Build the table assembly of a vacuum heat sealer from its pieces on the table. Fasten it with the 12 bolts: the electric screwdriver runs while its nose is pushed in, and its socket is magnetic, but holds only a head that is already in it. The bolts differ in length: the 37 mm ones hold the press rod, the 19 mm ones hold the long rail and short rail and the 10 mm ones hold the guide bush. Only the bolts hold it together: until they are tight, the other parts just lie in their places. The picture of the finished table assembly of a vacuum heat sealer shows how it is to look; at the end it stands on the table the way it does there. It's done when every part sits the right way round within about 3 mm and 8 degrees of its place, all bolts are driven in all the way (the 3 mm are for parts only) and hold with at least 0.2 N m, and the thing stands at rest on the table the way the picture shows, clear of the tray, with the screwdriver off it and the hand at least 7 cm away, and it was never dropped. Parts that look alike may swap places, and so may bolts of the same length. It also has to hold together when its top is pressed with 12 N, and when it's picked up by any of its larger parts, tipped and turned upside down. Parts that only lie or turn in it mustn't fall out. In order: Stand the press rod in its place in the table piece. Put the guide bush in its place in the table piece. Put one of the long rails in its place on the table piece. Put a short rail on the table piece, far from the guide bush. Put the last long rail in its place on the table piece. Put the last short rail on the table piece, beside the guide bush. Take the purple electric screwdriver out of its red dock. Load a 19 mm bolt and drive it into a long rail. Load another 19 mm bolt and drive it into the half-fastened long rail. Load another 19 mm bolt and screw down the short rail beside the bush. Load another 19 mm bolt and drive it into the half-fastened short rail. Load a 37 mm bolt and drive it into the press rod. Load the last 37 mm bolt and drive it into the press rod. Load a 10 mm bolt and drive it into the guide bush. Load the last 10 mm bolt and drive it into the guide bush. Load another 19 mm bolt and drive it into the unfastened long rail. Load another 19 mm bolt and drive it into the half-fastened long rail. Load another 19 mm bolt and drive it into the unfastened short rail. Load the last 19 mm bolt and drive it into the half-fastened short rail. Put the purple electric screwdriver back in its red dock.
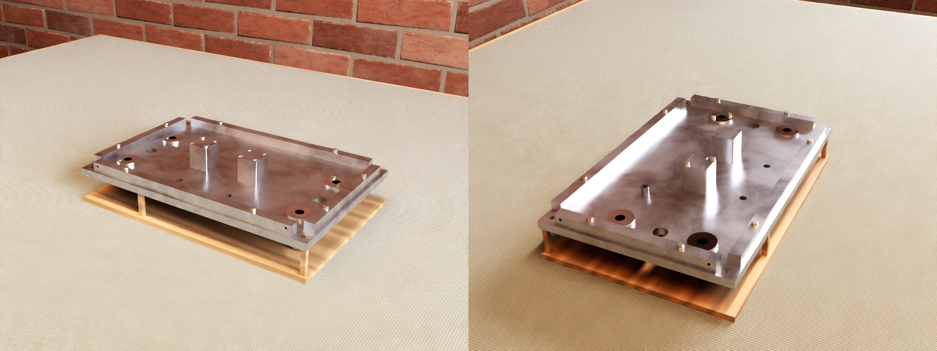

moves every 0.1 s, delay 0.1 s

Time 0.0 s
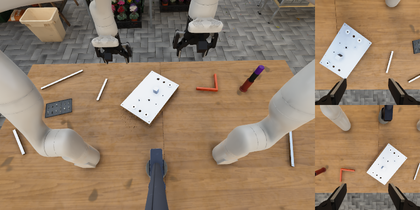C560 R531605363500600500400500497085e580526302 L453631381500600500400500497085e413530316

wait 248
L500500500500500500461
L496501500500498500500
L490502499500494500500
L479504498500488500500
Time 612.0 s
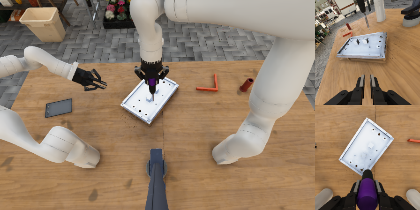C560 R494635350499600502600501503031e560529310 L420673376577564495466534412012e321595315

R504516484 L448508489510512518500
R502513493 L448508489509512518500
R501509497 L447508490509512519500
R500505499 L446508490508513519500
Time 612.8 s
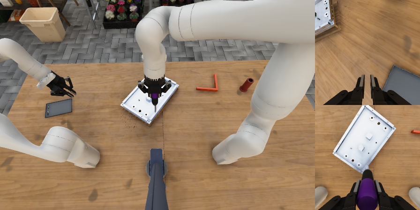C560 R496642344499600502600501503031e560529309 L375680367533594496424524440012e327576300

L448508488504515519500
L448508488502515519500
L449508489502515518500
L455510490501513516500
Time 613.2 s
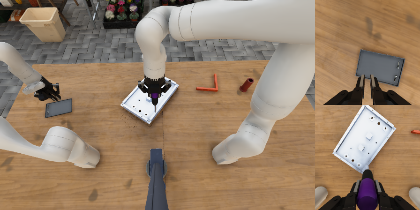C560 R496642344499600502600501503031e560529309 L354684362507600496409505460012e330571296

L461514492500511514500
L473516496500508511500
L484517498500505507500
L494516500
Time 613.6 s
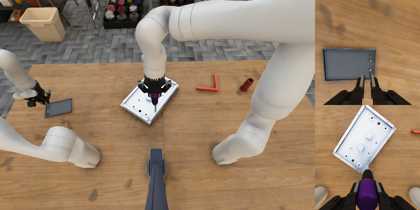C560 R496642344499600502600501503031e560529309 L339689359489599497405489472012e330571296

L499513500
L500507501e497506503
L501503501
hold
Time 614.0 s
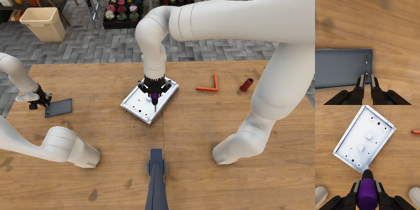C560 R496642344499600502600501503031e560529309 L338694359488599497404487474012e328573298

hold
hold
hold
hold
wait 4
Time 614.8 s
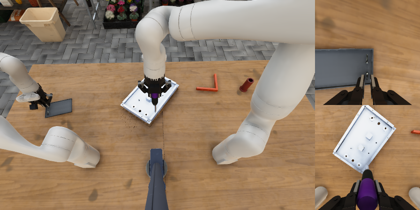C560 R496642344499600502600501503031e560529309 L338694359488599497404487474012e328573298

hold
hold
hold
hold
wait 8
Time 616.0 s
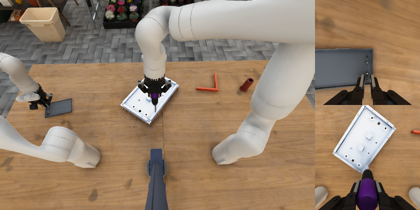C560 R496642344499600502600501503031e560529309 L338694359488599497404487474012e328573298

R500500500
R500501501
R500502501
R500503501
R500503500
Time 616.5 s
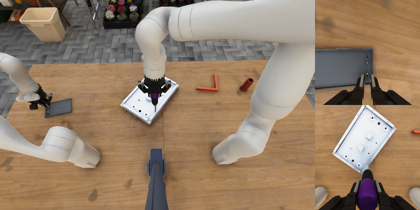C560 R496643344499600502600501503031e560529310 L338694359488599497404487474012e328573298

R501502500
R501502499
R500503500
R500504500
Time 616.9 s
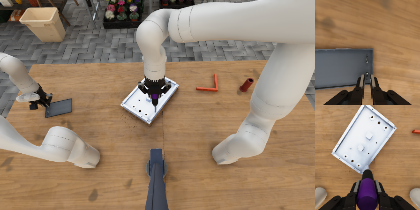C560 R496645344499600502600501503031e559529310 L338694359488599497404487474012e328573298

R499504500
R500502500
R500501500
R500501500
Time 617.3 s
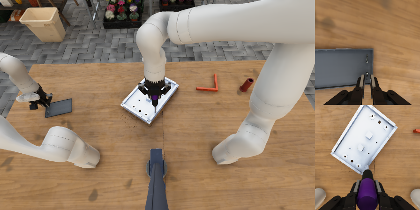C560 R496646344499600502600501503031e559530310 L338694359488599497404487474012e328573298

R500501500
R500501500
R500499500
hold
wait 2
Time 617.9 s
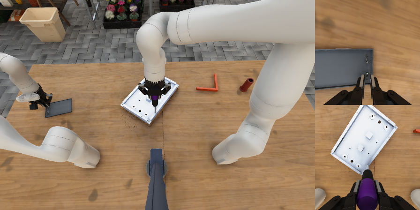C560 R496646344499600502600501503031e559530310 L338694359488599497404487474012e328573298

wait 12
R500501500
R500503500
R500506500
R500507499
hold
hold
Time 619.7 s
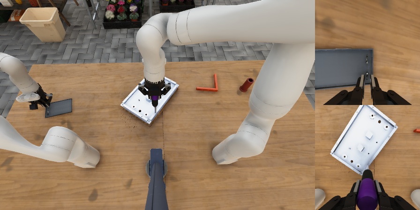C560 R496647344500600502600500503031e558530311 L338694359488599497404487474012e328573298

hold
R501505500
hold
hold
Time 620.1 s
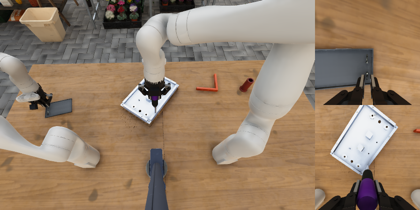C560 R496647344499600502600500503031e558530311 L338694359488599497404487474012e328573298

hold
hold
hold
hold
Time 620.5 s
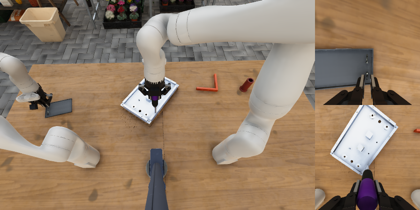C560 R496647344499600502600501503031e558530311 L338694359488599497404487474012e328573298

hold
R500505500
hold
hold
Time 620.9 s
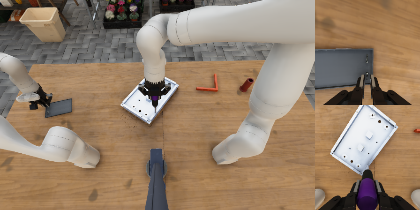C560 R496648344499600502600500503031e558530311 L338694359488599497404487474012e328573298

hold
R500505499
hold
hold
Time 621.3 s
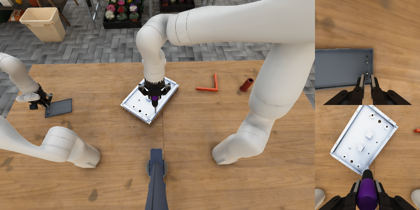C560 R496648344500600502600500503031e558530311 L338694359488599497404487474012e328573298

R501505500
hold
hold
hold
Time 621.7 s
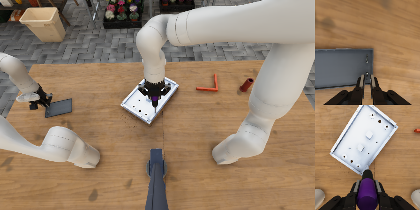C560 R496648344499600502600501503031e558530311 L338694359488599497404487474012e328573298

hold
hold
R500505500
hold
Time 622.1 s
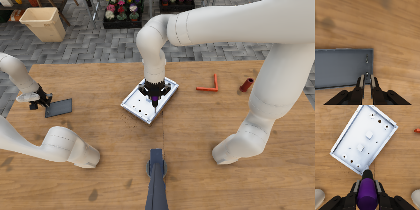C560 R496648344499600502600501503031e558530311 L338694359488599497404487474012e328573298

hold
hold
R500505499
hold
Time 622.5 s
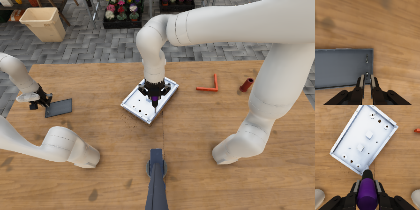C560 R496648344500600502600500503031e558530311 L338694359488599497404487474012e328573298

hold
R501505500
hold
hold
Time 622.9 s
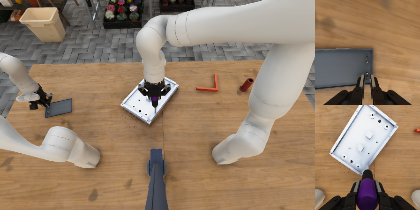C560 R496648344500600502600500503031e558530311 L338694359488599497404487474012e328573298

hold
hold
R500505500
hold
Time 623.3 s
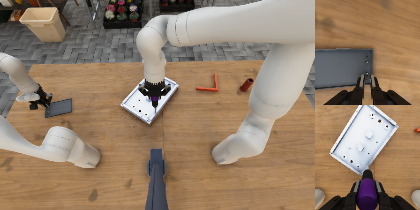C560 R496648344499600502600501503031e558530311 L338694359488599497404487474012e328573298

hold
hold
hold
hold
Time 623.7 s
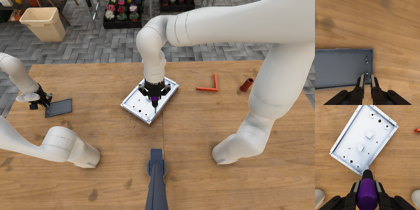C560 R496649344500600502600500503031e557530311 L338694359488599497404487474012e328573298

hold
hold
hold
R501505499
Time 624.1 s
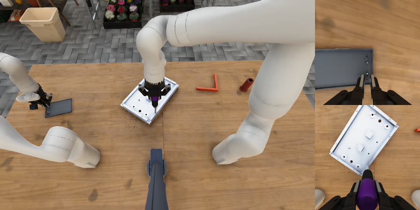C560 R496649344500600502600500503031e557530311 L338694359488599497404487474012e328573298

L501504498
L502507496500499501500
R500504500 L502508496
L501506498
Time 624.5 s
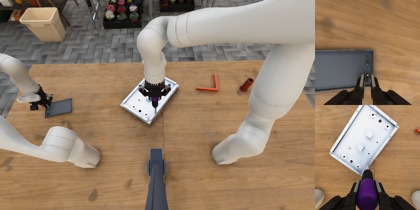C560 R496649344499600502600501504031e558530311 L339696358487599497405487473012e328574299

R500505500 L500506499500500499500
L500505500
L500503500501500497500
L502502500501500496500
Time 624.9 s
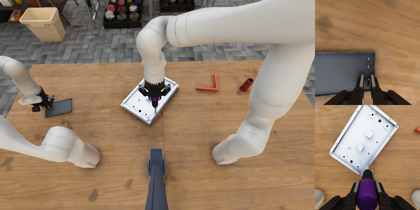C560 R496649344500600502600500503031e557530311 L339698358488599497405488473012e327575298

R500505500 L503502501501500495500
L504502501502500495500
L504502501502500494500
L504501501502500494500
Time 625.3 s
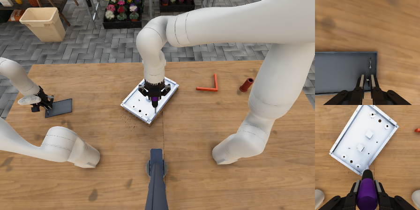C560 R496649344500600502600500503031e557530311 L340698358495600499404494473012e325578294

L503501501501500496500
hold
L501500500500500499500
R501505500 L500500500500500500495
